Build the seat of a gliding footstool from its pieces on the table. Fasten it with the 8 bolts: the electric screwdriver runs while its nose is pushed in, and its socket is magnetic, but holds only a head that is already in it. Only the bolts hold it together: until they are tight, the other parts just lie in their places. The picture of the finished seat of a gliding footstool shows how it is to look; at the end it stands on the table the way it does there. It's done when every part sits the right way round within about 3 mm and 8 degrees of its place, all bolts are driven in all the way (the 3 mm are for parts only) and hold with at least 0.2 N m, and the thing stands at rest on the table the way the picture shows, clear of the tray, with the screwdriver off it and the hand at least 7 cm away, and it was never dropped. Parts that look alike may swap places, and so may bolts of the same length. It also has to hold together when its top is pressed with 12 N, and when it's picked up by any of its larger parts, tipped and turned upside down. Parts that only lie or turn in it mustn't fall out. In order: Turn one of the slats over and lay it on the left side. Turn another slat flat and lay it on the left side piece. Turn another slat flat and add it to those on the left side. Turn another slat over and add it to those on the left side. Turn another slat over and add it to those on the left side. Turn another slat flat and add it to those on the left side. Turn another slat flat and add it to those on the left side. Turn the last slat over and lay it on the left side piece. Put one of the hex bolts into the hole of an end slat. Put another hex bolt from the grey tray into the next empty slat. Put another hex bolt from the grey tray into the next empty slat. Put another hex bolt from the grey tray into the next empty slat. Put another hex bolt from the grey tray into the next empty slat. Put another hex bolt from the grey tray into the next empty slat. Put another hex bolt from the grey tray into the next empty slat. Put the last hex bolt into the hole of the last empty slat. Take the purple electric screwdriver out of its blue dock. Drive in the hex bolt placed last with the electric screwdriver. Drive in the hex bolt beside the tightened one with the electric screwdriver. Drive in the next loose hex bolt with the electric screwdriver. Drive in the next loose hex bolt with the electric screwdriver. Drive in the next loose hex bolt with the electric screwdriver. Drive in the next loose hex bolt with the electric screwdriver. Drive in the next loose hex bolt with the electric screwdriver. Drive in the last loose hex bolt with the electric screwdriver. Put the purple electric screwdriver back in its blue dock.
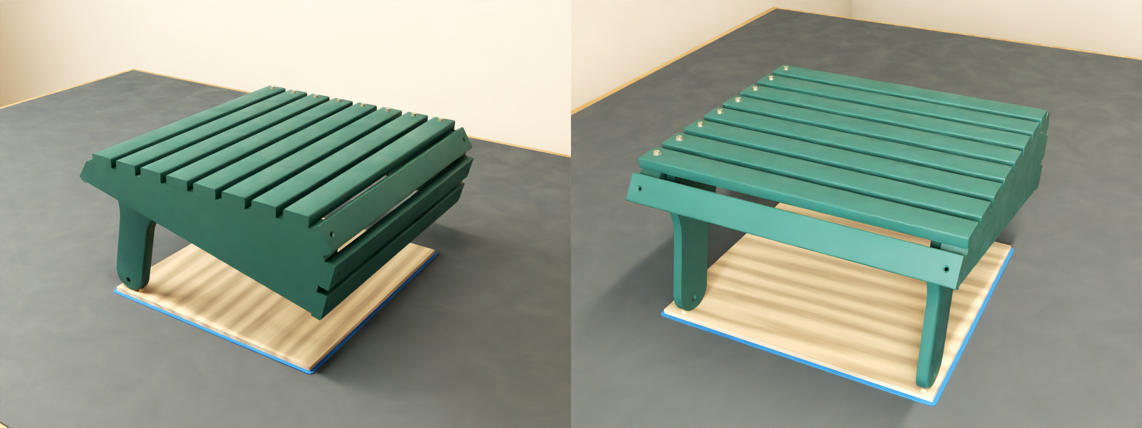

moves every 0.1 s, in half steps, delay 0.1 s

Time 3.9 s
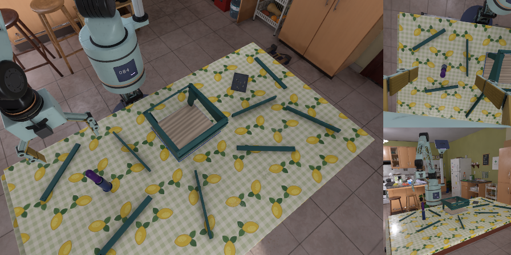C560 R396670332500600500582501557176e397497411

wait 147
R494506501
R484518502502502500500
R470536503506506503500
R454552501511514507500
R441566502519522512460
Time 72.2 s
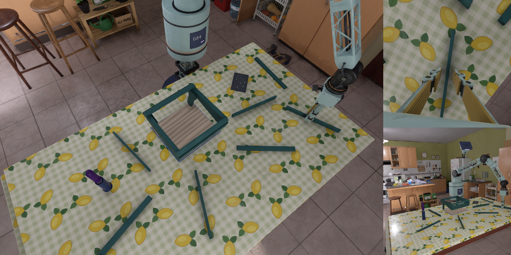C560 R672751416500600499554501584040e615576468

hold
hold
hold
hold
hold
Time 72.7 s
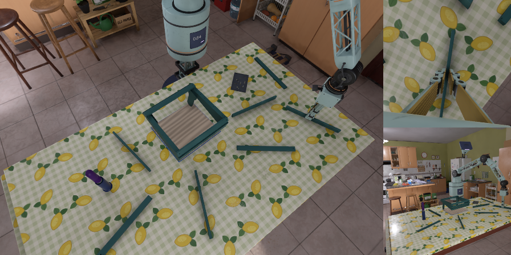C560 R672751416500600499554500584010e615577468

hold
hold
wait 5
R502500502493500505500
R503498506485500510500
R505498511476500516500
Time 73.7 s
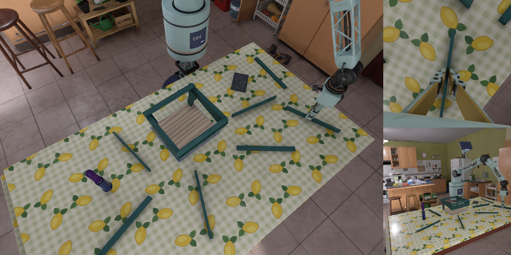C560 R672751417498600497554504584010e617576471

R505500511470500521500
R505500511465500523500
R507500511463500524500
R509502511465498523500
R509502511468498521500
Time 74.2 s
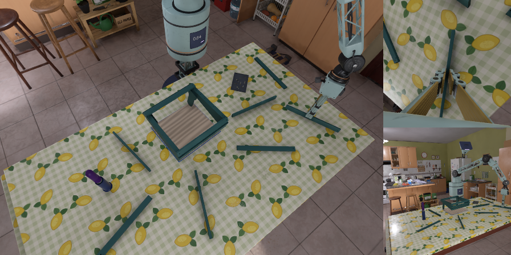C560 R674751419482594471550534579010e629579486

R505502509472500519500
R503502506476500516515
R504502504483500510506
hold
hold
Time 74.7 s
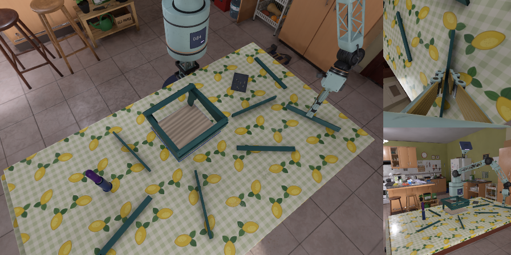C560 R675751421471584454545555571018e637586495

hold
R498498498504500496505
R498498498513500491510
R496496498522500486500
R498500498526500485504
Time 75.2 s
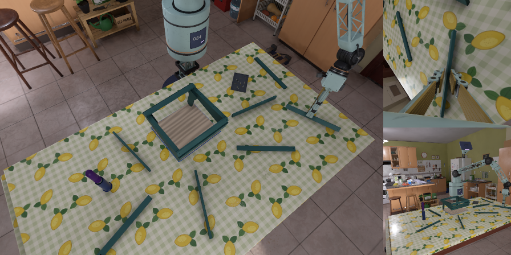C560 R675751421474587458547549574026e634582491

R498502498530500483500
R498504496530500481507
R497502494530500479500
R496504496530500479506
R498504496532500479500
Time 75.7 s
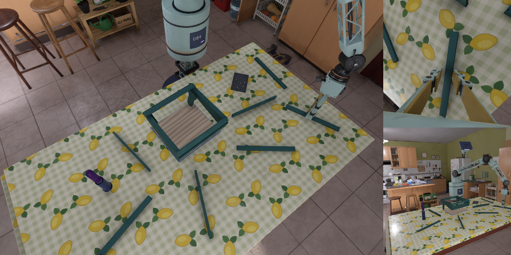C560 R674752420488597481552523582042e623577479

R498504496532500481500
R498502496524500484500
hold
hold
hold
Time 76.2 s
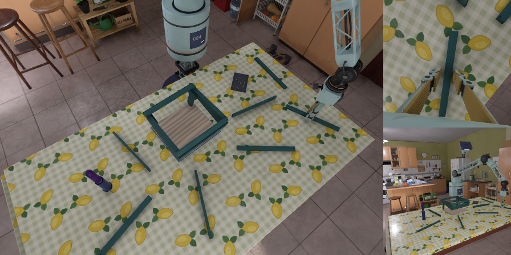C560 R674753420499600498553502585043e617577470

R500502500502500498500
hold
R500500500
hold
hold
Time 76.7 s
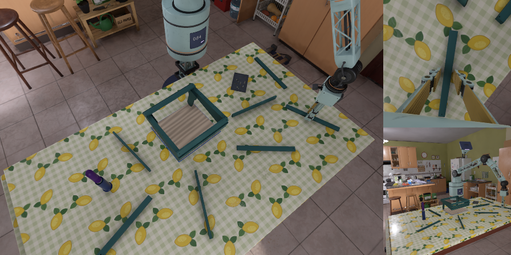C560 R674753420500600499553501585043e616577470

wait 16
R500500502
hold
hold
R500498500500500500460
R500498500500500500460
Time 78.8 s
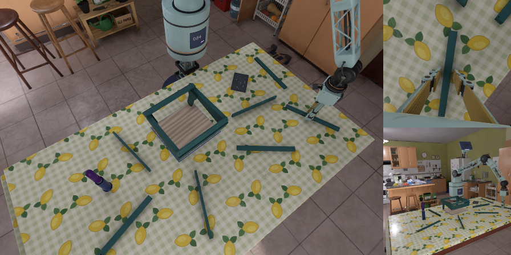C560 R674753420500600499553501585042e616577470

R500500500500500500460
R500502500500500500471
hold
hold
hold
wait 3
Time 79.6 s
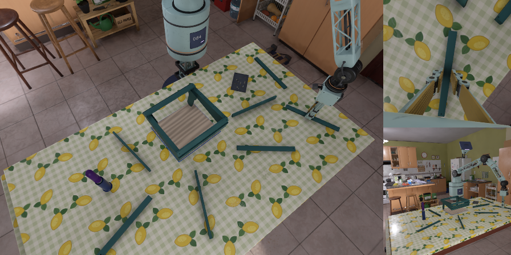C560 R674752420500600499553500585025e616577470

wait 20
R500496500
R498480500
R496458500
R490434499500498500500
R484420500502496502500
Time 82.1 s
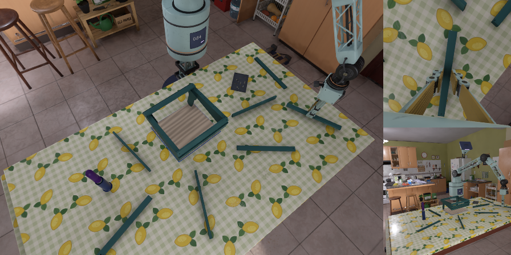C560 R673744420501600498553501585025e614570471

R476406497502494502500
R466402498504492500500
R460402500504488500500
R452408501504484500500
R436420499506482503500
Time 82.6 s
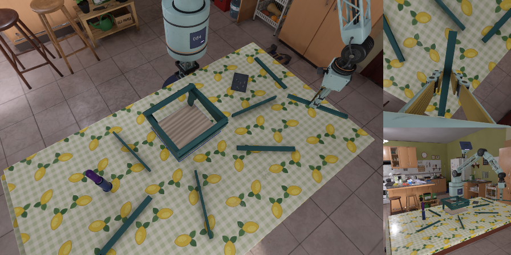C560 R664719420502600499544500590025e602548475

R418432495506482503500
R408446492506480503500
R402458492504480502500
R400470494504482502500
R398474495506482503500
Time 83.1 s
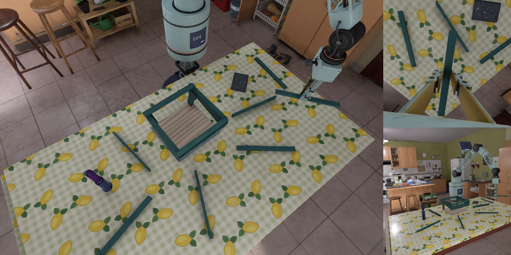C560 R640705418503600502527497596025e585532475

R398478495506480503500
R398482493506480505500
R398488493504480504500
R394492493504480502500
R392496493504480502500
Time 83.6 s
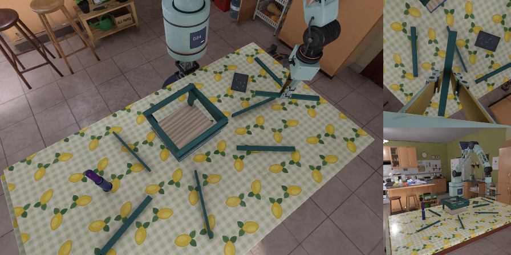C560 R612701416503600505508495600025e568523472

R392496493504482502500
R394498493504482504500
R394500493504480504500
R394502493504480504500
R392502493504480504500
